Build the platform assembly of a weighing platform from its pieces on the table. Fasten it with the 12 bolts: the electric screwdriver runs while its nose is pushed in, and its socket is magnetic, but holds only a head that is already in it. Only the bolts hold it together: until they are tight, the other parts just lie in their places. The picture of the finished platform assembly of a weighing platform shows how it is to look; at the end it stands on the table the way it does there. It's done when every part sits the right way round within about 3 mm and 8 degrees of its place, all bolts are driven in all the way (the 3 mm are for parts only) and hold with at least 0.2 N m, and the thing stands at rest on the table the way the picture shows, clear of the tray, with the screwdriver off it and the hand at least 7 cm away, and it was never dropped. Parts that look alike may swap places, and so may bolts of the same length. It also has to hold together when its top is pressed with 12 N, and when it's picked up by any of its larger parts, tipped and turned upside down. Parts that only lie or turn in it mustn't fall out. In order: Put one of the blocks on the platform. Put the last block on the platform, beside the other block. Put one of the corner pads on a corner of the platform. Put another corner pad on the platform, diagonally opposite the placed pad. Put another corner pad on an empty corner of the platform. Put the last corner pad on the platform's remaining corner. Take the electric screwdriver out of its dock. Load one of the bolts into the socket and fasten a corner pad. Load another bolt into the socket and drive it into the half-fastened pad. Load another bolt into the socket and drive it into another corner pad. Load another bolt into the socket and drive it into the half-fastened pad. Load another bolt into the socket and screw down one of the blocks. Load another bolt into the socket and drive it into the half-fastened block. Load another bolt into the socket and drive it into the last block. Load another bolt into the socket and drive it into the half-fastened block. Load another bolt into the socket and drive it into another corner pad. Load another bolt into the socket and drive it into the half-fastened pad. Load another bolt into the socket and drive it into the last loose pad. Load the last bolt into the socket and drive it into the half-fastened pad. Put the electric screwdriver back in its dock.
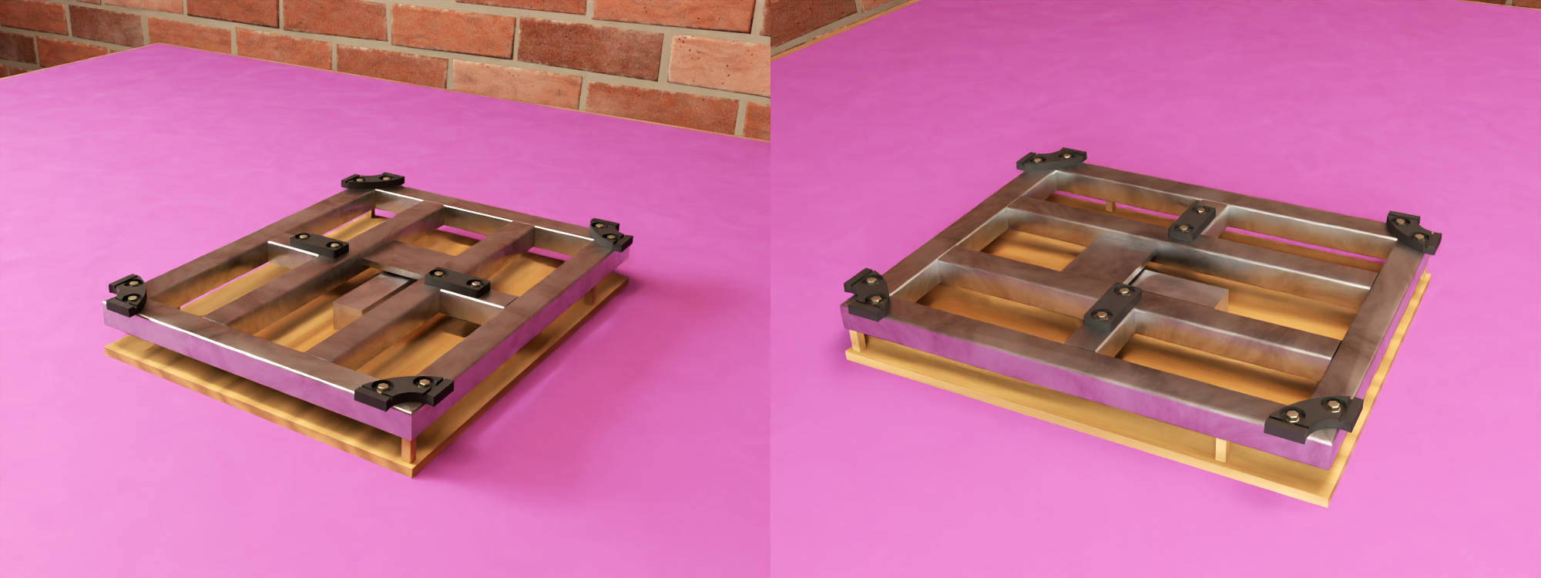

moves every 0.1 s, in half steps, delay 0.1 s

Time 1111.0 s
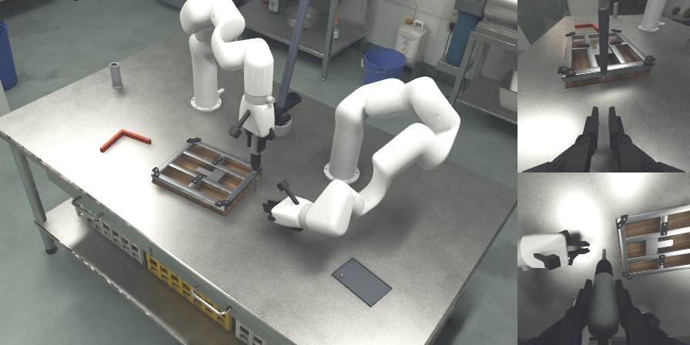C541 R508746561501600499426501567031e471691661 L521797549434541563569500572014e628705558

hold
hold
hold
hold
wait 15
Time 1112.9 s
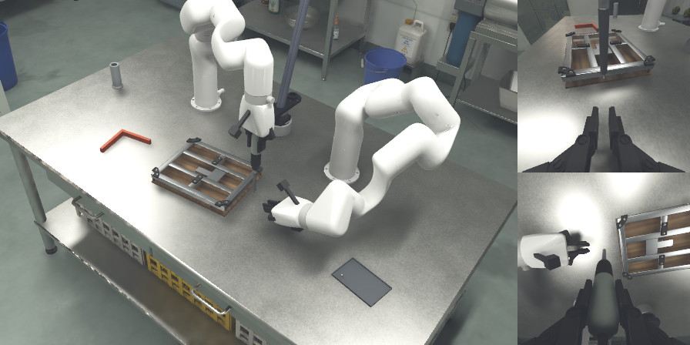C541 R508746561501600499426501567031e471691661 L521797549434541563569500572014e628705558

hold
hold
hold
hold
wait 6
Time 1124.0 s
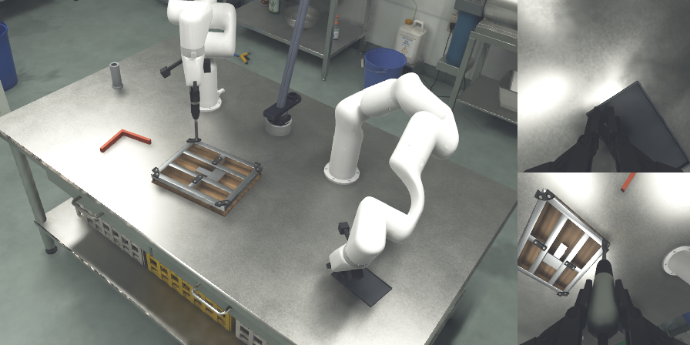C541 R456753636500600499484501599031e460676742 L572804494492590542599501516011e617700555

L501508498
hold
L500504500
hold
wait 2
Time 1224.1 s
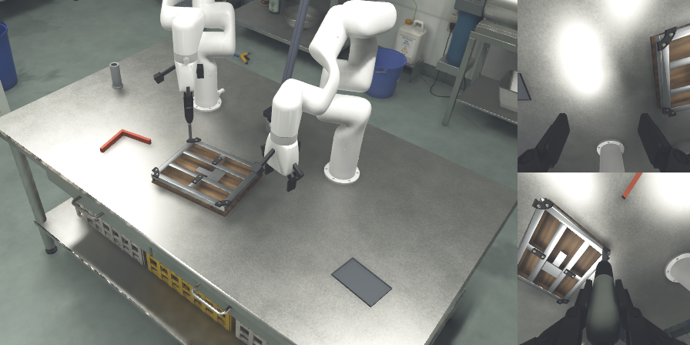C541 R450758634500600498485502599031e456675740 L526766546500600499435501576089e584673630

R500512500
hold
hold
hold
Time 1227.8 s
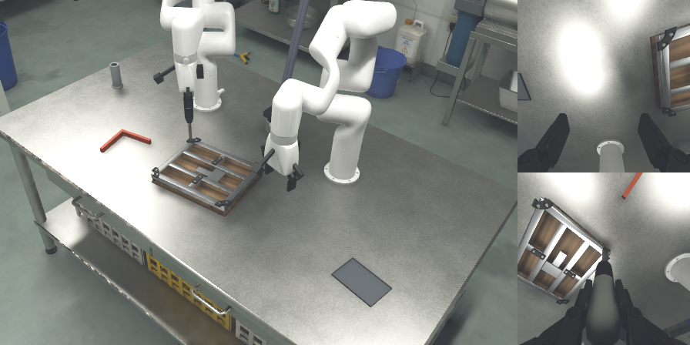C541 R450758634500600499485501599031e456675739 L526766546500600499435501576089e584673630

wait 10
R501512502
R501506502
R501496502
R501484502
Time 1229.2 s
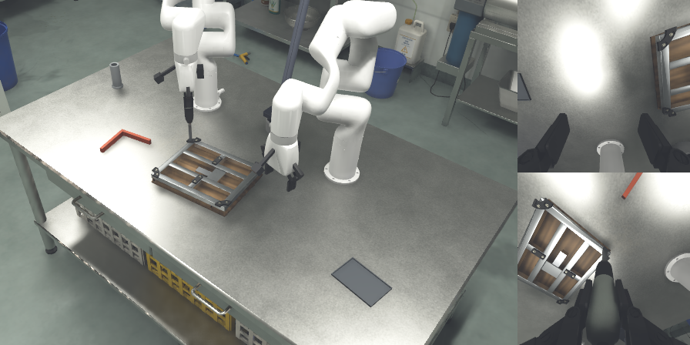C541 R450757634500600498485502599031e456675740 L526766546500600499435501576089e584673630

R497474503
R488458509
R474454525502504499500
R460462546500508500500
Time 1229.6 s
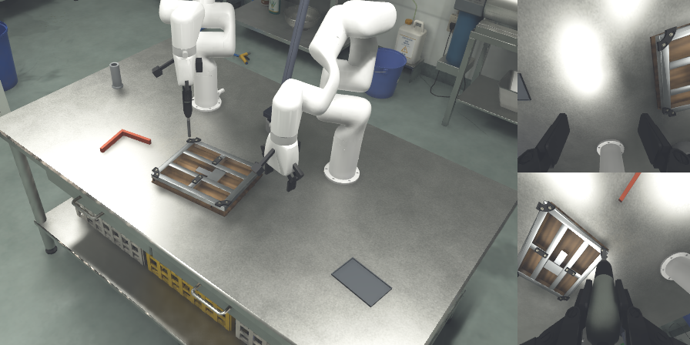C541 R448751636500600498485502599031e456676742 L526766546500600499435501576089e584673630

R450466561500510500500e505532559
R442468571500510500500
R438472572500508500500
R435474575500510500500
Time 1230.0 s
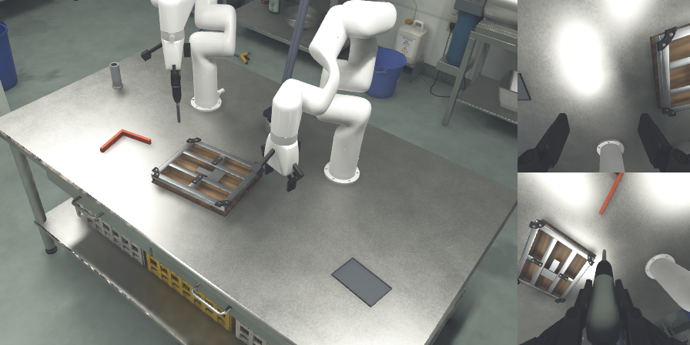C541 R437745650500600498492502600031e458682754 L526766546500600499435501576089e584673630

R435478575501510502500e521536542
R435480577501510502500
R437482576502510499500
R437482576502510499500e523528523
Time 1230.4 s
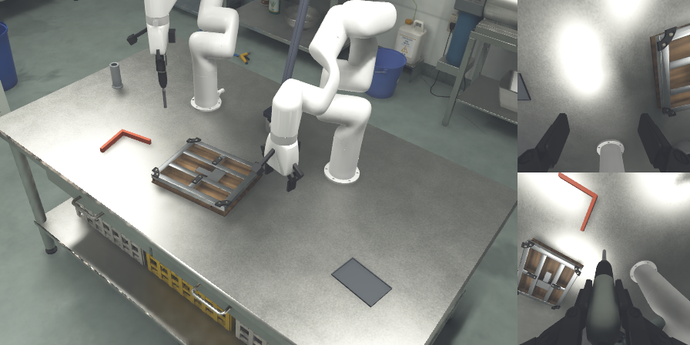C541 R423741667500600498500502600031e463691764 L526766546500600499435501576089e584673630

R437482576501512502500
R439482574501510502500
R437482576500510500500e517516510
R435482577500510500500
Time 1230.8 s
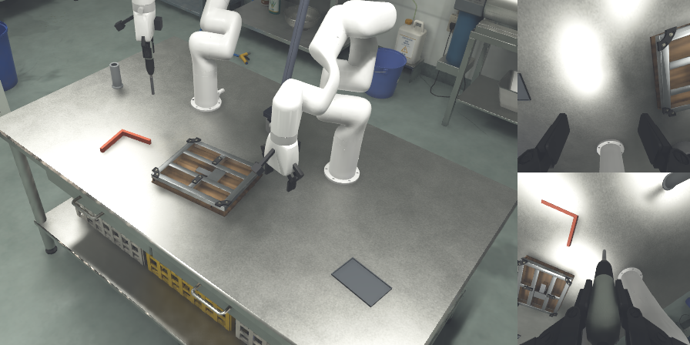C541 R409737684500600499507501600031e468697768 L526766546500600499435501576089e584673630

R437488574501510502500
R437492574501510502500e509504502
R433494577501512502500
R435494575501510502500e499496498
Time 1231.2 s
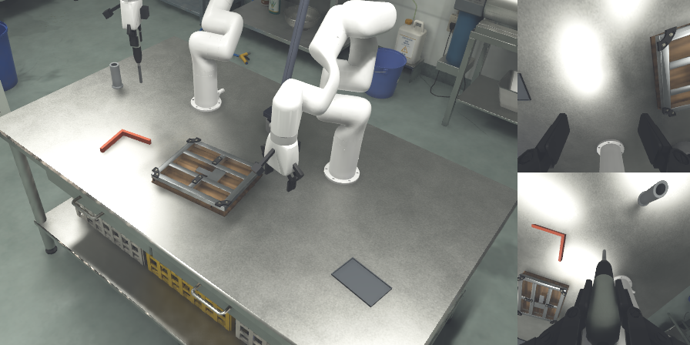C541 R396736700500600498515502599031e471699769 L526766546500600499435501576089e584673630

R435492575501510502500
R433492575500510500500e488490495
R433496575500510500500
R433498577502510501500e482490494
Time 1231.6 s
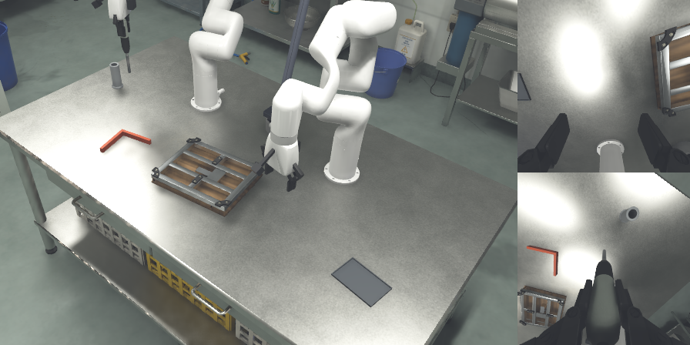C541 R381735717500600498523502597031e471698769 L526766546500600499435501576089e584673630

R436498572502510501500
R436498572501510502500
R443500567501510502500e476492496
R451500558501508502500
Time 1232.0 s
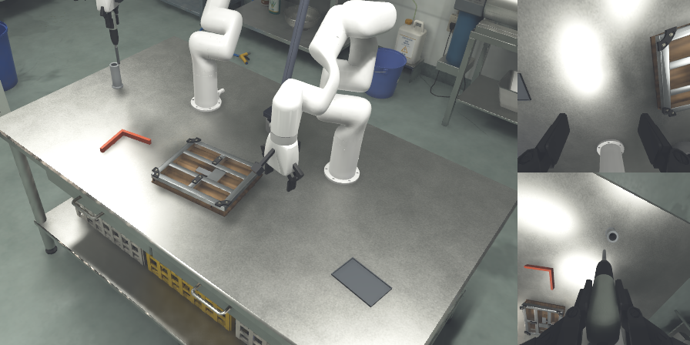C541 R368735733500600498530502595031e466695767 L526766546500600499435501576089e584673630

R468500537
R484498519501502502500
hold
hold
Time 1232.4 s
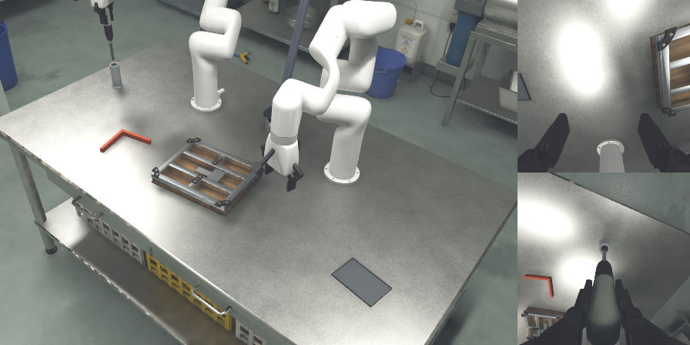C541 R362735740499600499533502594031e463694767 L526766546500600499435501576089e584673630

hold
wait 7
R498498501
hold
R500498500
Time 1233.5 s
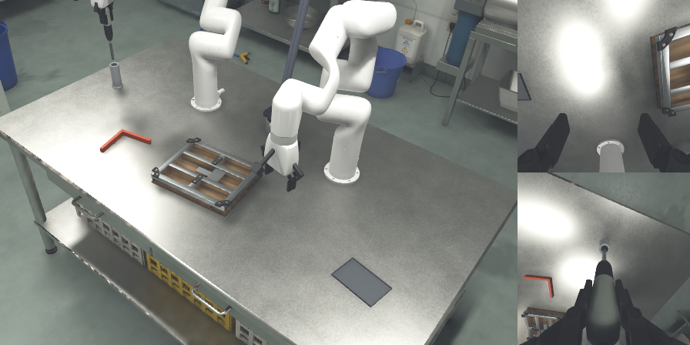C541 R362735740499600499533502594031e463694767 L526766546500600499435501576089e584673630

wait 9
R500500500
R500504500
R500510500
R501518502
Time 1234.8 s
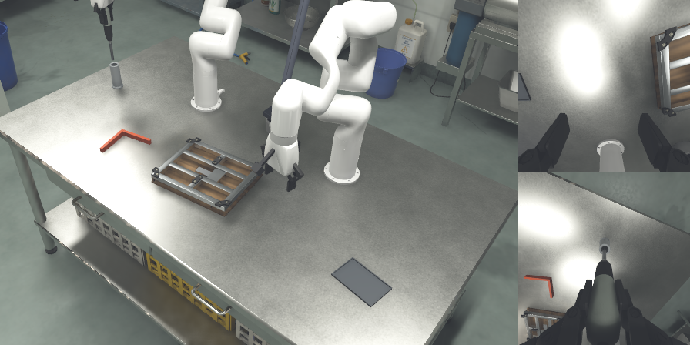C541 R362736740499600499533502594031e463694767 L526766546500600499435501576089e584673630

R502526501
R501528504e503512510
R501532502
R502536499
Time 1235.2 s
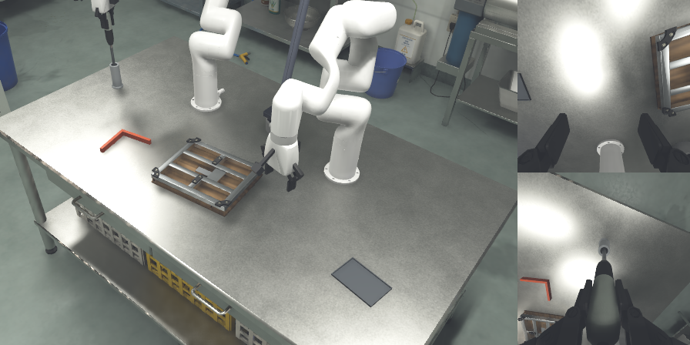C541 R362741741499600499533501594031e464696768 L526766546500600499435501576089e584673630

R502542499
R501550502
R502552499e501516512
R502552499
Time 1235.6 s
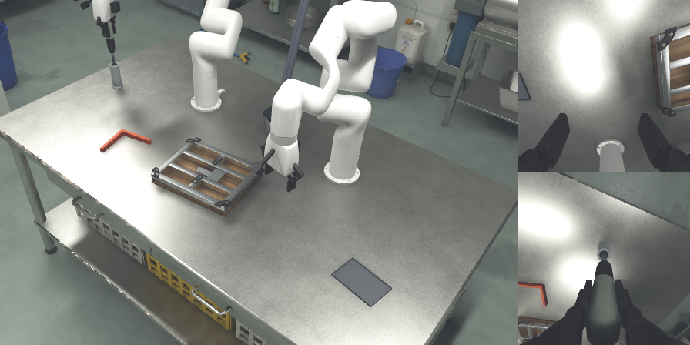C541 R362751741499600499533501594031e465698770 L526766546500600499435501576089e584673630

R500548500500500500500
R500538500
R501528502
R500520500
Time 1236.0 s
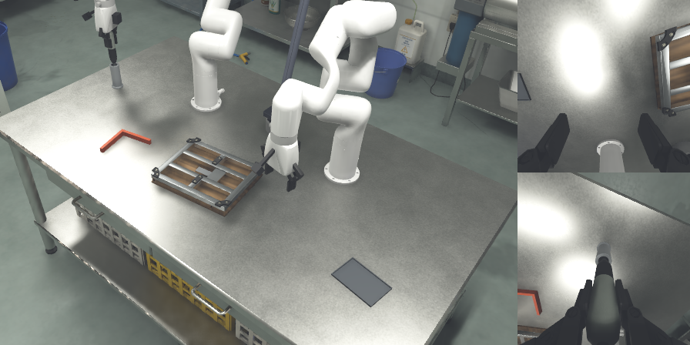C541 R362762741499600499533501594031e465700771 L526766546500600499435501576089e584673630

R499514498
R499506498e497506505
hold
hold
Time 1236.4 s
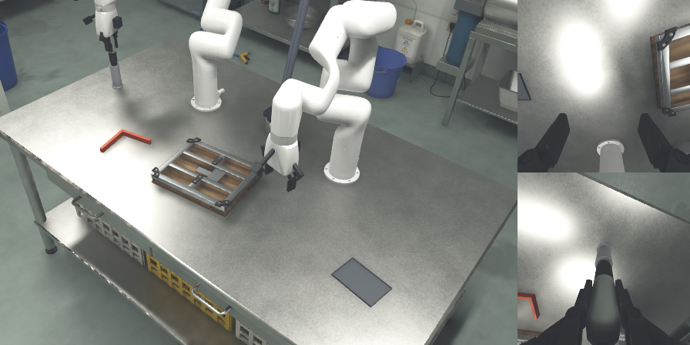C541 R362765741499600499533501594031e465701772 L526766546500600499435501576089e584673630

hold
hold
R500498500
hold
R500500500500500500525
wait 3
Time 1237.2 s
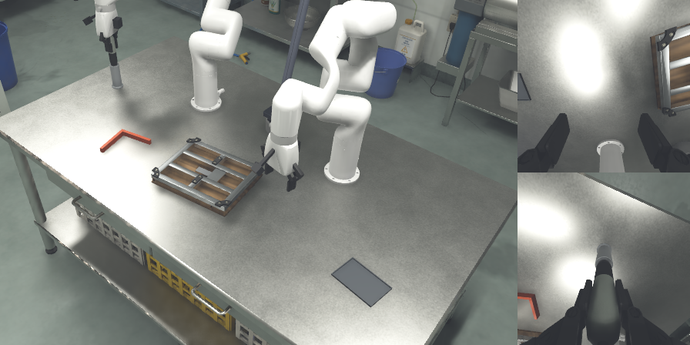C541 R362765741499600498533502594033e465702772 L526766546500600499435501576089e584673630

hold
hold
R500500500499500498460
R500496500499500498460
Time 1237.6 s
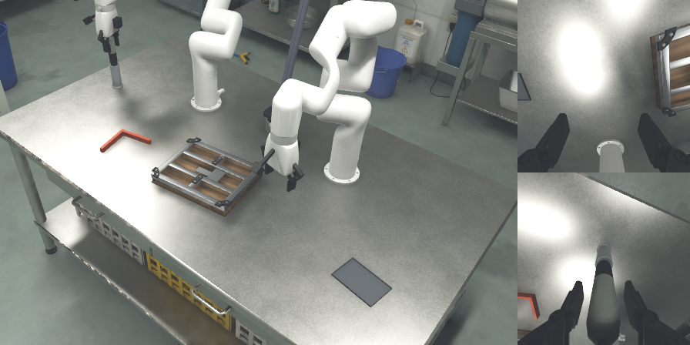C541 R362765741499600499533502594056e465702772 L526766546500600499435501576089e584673630

R500490500
R500474500501500502503
R501454502
R501440504e500488492
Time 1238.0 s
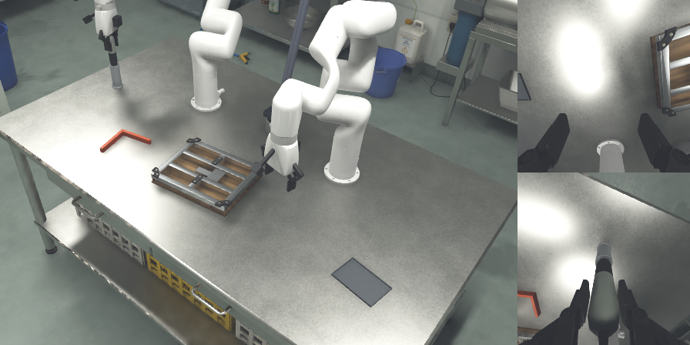C541 R362763741499600499533502594036e465701772 L526766546500600499435501576089e584673630

R501438504499500498540
R499436502499500498536
R500440500e491486490
R500452500
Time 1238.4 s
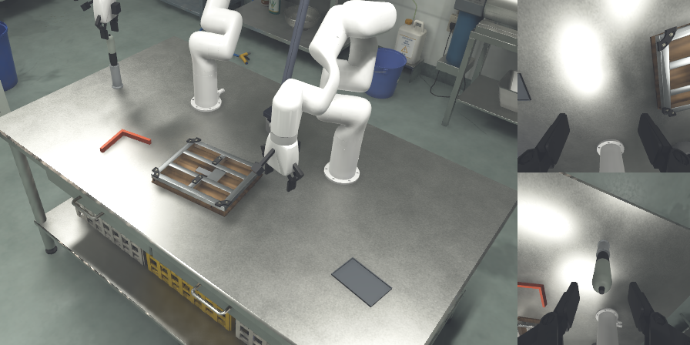C541 R362749741499600498533502594071e465698769 L526766546500600499435501576089e584673630

R500458500
R499472498
R499484498
hold
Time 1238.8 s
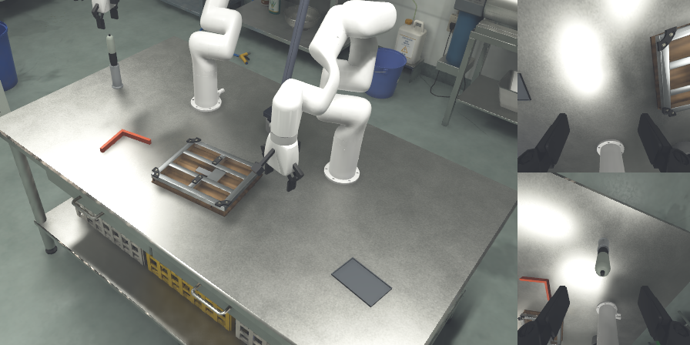C541 R363740741499600498533502594089e464695768 L526766546500600499435501576089e584673630

hold
hold
R500500500
hold
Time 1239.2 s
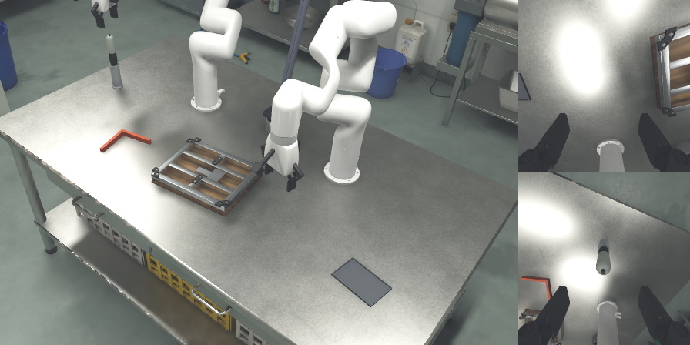C541 R362739741500600498533502594089e464695767 L526766546500600499435501576089e584673630

hold
hold
hold
hold
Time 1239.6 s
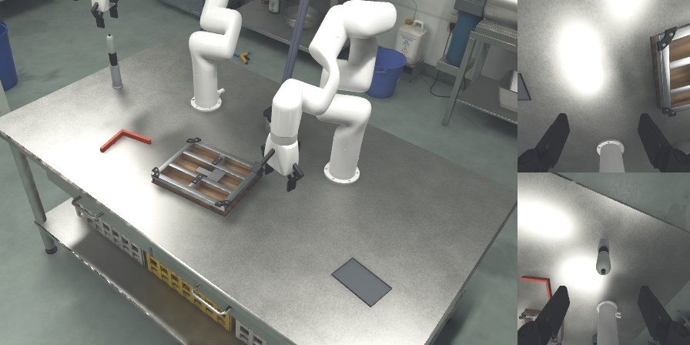C541 R362739741500600498533502594089e464695767 L526766546500600499435501576089e584673630

hold
hold
hold
hold
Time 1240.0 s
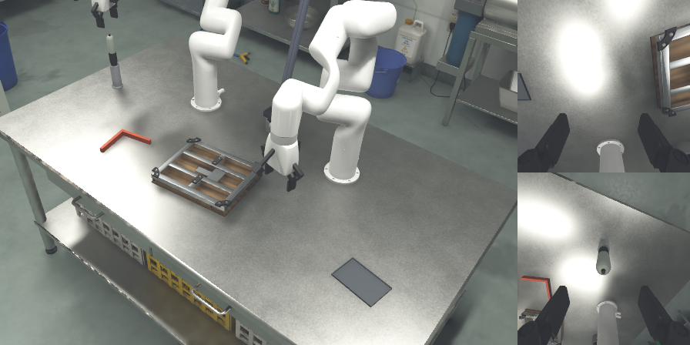C541 R362739741500600498533502594089e464695767 L526766546500600499435501576089e584673630

done
